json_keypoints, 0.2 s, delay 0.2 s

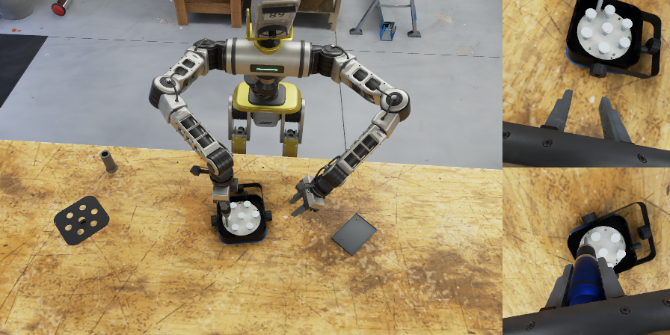R 541 -109 208, 0 0 -100, -100 1 0, 34. L 494 121 114, 9 -54 -84, -98 -18 0, 40. Base. Camera 1158 27 1245, -59 -5 -81, -8 100 0
{"right": {"points": [540.8, -109.3, 328.1, 567.8, -109.0, 208.1, 514.0, -108.7, 208.1]}, "left": {"points": [482.5, 185.2, 215.2, 464.5, 115.7, 114.5, 523.2, 126.3, 114.4]}, "base": [0.0, 0.0, 0.000]}

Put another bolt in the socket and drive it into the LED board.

{"right": {"points": [540.8, -109.2, 320.2, 562.9, -108.9, 200.3, 518.9, -108.6, 200.2]}, "left": {"points": [482.4, 185.3, 215.3, 464.4, 115.8, 114.6, 523.1, 126.3, 114.5]}, "base": [-0.1, 0.0, 0.000]}
